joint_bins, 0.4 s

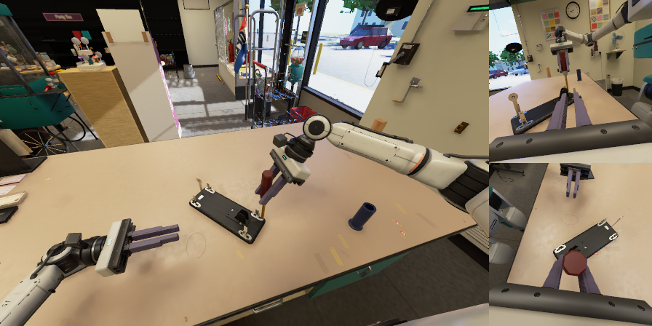R joints 69 54 -68 102 101 -76 -48, 461 -156 158, -1 50 -87, 100 1 0, 30. L joints 17 41 -29 81 -46 73 -99, 430 118 113, 2 -100 -5, -100 -2 0, 16. Torso joints 351. Base. Head -14 40. Camera 153 -21 570, 75 -19 -64, -25 -97 0

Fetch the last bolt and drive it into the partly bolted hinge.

127 128 128 128 127 129 128 0 128 128 128 128 128 128 128 32 128 128 128 128 128 128
